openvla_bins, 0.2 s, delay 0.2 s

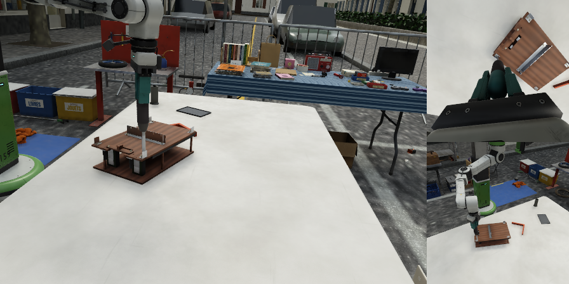R -194 -123 959, -10 93 36, -39 -37 84, 32. Base. Camera 1266, 7 -93 -36

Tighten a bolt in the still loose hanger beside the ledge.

128 129 129 128 129 128 0 128 128 128
